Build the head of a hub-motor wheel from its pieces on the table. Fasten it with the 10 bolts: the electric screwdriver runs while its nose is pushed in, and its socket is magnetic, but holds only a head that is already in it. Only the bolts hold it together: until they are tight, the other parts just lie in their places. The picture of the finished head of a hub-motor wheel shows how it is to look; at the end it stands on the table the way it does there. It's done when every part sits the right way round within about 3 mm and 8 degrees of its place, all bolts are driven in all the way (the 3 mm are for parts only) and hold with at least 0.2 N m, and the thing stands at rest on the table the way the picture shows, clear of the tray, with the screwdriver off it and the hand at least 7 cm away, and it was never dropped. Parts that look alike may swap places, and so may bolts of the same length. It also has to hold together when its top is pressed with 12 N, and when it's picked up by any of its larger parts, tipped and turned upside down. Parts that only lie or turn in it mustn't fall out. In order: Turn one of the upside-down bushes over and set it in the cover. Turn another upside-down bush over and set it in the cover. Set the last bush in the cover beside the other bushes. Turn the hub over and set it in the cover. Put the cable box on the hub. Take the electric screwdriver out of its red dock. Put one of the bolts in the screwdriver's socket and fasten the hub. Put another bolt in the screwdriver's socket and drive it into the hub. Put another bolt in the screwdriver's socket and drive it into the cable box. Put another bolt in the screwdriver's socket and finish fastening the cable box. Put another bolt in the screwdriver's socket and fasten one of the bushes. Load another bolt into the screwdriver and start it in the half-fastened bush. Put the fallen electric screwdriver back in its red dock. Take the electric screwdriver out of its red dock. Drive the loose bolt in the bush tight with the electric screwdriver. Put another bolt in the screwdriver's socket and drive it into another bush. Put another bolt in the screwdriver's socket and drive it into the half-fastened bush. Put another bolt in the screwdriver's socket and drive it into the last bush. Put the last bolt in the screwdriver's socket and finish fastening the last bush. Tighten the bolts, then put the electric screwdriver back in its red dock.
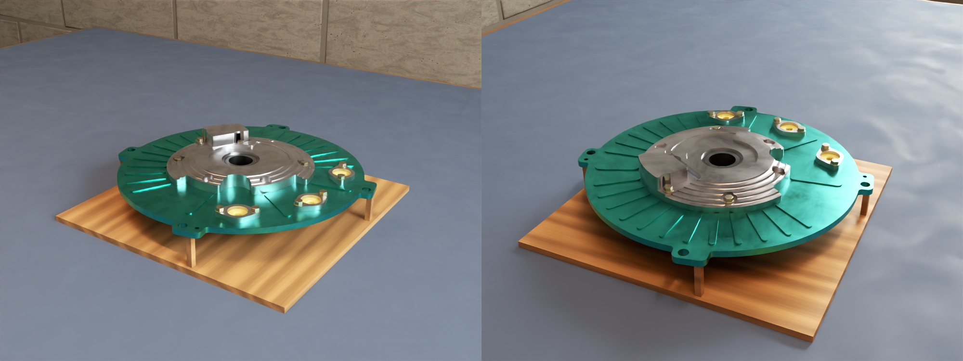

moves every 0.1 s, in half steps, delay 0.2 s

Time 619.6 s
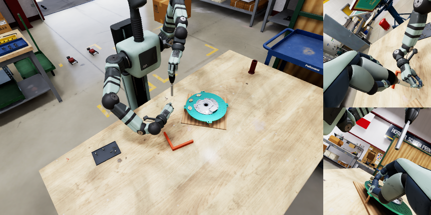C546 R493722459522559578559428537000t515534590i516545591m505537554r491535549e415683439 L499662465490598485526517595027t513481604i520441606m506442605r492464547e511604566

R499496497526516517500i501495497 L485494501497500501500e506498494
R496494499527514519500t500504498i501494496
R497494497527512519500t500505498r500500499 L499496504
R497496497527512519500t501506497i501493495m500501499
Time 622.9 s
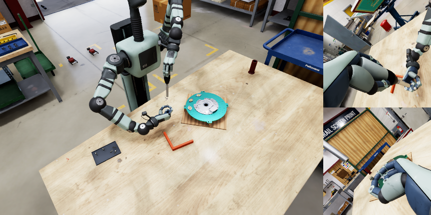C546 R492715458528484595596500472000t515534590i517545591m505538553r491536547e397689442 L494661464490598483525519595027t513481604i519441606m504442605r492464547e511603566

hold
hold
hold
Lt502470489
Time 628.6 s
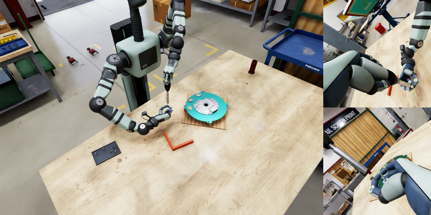C546 R492715458528484595596500472000t515534590i516545591m505538553r491536547e397689442 L494672461490598485534517592027t513481604i519441606m506442605r492464547e514606559

hold
L501498504499500502500
L506502506498502506500
L512506508499502508500
L516510509499500510500
L513510511499500510500
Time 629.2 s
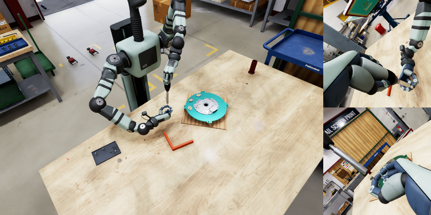C546 R492715458528484595596500472000t515534590i516545591m505538553r491536547e397689442 L495672461488598485534519592027t513481604i519441606m506442605r492464547e516607559

R499496504 L510510509498502508500
L504508506499502504500
L501504503499500502500
L499502502
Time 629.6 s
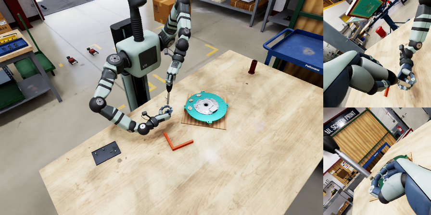C546 R492715458528484595596500472000t515534590i516545591m505538553r491536547e397689442 L497675463481597484534521592027t513481604i519441606m506442605r492464547e521609559

L499500502
L500498500
L498498499
hold
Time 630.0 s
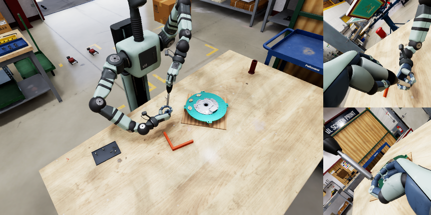C546 R492715458528484595596500472000t515534590i516545591m505538553r491536547e397689442 L497676462481597484534522592027t513481604i519441606m506442605r492464547e521609558

L499498502t502470489
Rt501509496 L498498499500502500500
L497498497503508499500
L496498494506512496500
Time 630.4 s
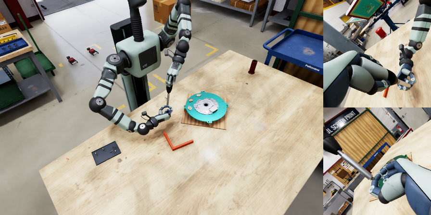C546 R492715458528484595596500472000t515534590i516545591m505538553r491536547e397689442 L497676462481597484534521592027t513481604i519441606m506442605r492464547e521609557

L496496492506514496500t503470489
L496496492505514497500
L496496492505514497500
L498496493505514497500
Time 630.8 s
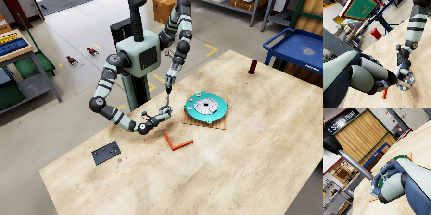C546 R492715458528484595596500472000t515534590i516545591m505538553r491536547e397689442 L496676460482598490541517590027t512481604i519441606m506442606r492464547e521611554

L498496493505514497500
L497496495504512499500
hold
L501496503
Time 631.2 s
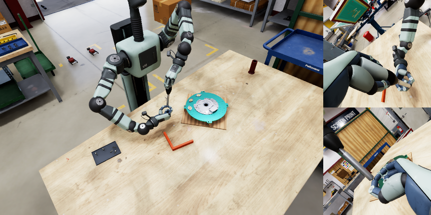C546 R492715458528484595596500472000t515534590i516545591m505538553r491536547e397689442 L496676458484599496551512585027t512481604i519441606m506442606r492464547e521613549

hold
hold
hold
hold
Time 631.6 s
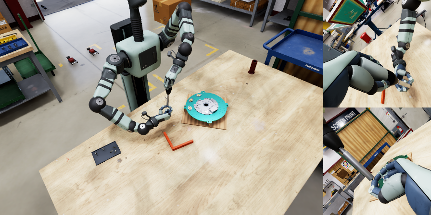C546 R492715458528484595596500472000t515534590i516545591m505538553r491536547e397689442 L496676457484599498553511584027t512481604i519441606m506442606r492464547e521614548

hold
hold
L501494504498500499500t504470489
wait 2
Lt503470489
hold
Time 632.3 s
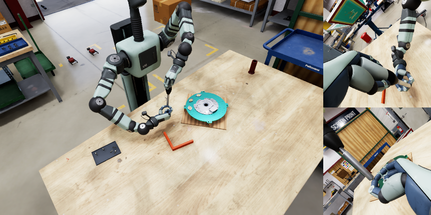C546 R492715458528484595596500472000t515534590i516545591m505538553r491536547e397689442 L496676457484599497553511584027t513481604i519441606m506442606r492464547e521614548

Rt500506497i502493495
Rt500501499i500498499
Rt500499500i499500500 Lt502470489
Ri498501500
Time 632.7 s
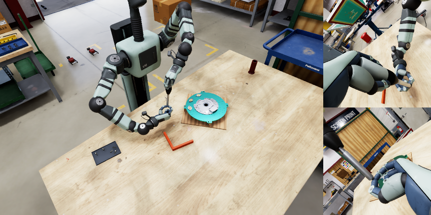C546 R492715458528484595596500472000t515534590i518545591m505538553r491536547e397689442 L496676457484599497553511584027t513481604i519441606m506442606r492464547e521614548

Rt500499500i499502500
Rt500498500
Rt500495500i499504500
Rt499493500i499506500m500499503r500499503
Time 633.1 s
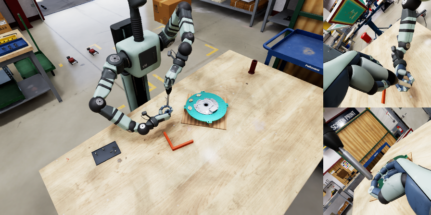C546 R492715458528484595596500472000t515533590i516547591m505538553r491536547e397689442 L496676457484599497553511584027t513481604i519441606m506442606r492464547e521614548

Ri499506500m500498506r500498505
Rm500498506r500498506
Rt500498500m500500505
Rm500500504r500500503
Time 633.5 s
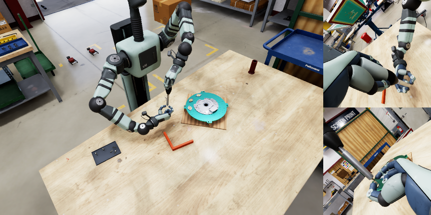C546 R492715458528484595596500472005t515526590i515553591m505536557r491535551e397689442 L496676457484599497553511584027t513481604i519441606m506442606r492464547e521614549

Rr500500502
Rm500500502
hold
hold
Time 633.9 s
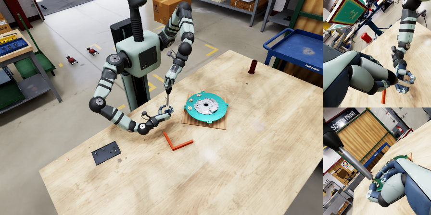C546 R492715458528484595596500472007t515525590i515554591m505536562r491534555e397689442 L496676457484599497553511584027t513481604i519441606m506442606r492464547e521614549

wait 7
Lm499514494
hold
hold
hold
hold
hold
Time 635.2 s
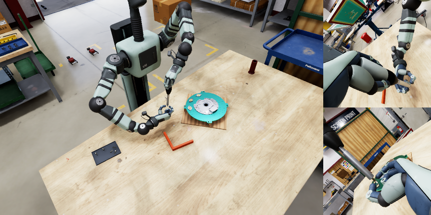C546 R492715458528484595596500472007t515525590i515554591m505536562r491534555e397689442 L496676457484599497553511584027t513481604i519441606m505442605r492464547e521614549

hold
hold
Lt502470489
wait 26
Lt502470489
hold
hold
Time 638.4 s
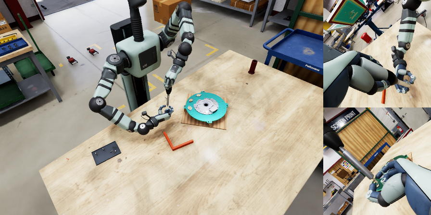C546 R492715458528484595596500472007t515525590i515554591m505536562r491534555e397689442 L496676457484599497553511584027t512481604i519441606m505442605r492464547e521614549

hold
hold
hold
hold
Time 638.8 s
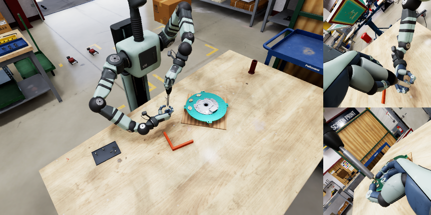C546 R492715458528484595596500472007t515525590i515554591m505536562r491534555e397689442 L496676457484599497553511584027t512481604i519441606m505442605r492464547e521614549

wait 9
Lt503470489
hold
hold
hold
hold
hold
hold
hold
hold
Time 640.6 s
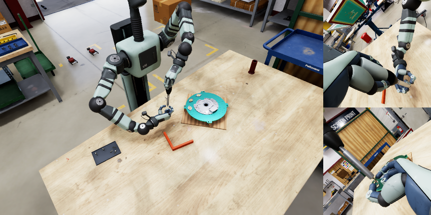C546 R492715458528484595596500472007t515525590i515554591m505536562r491534555e397689442 L496676457484599497553511584027t512481604i519441606m505442605r492464547e521614549

hold
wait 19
Lt504470489
hold
hold
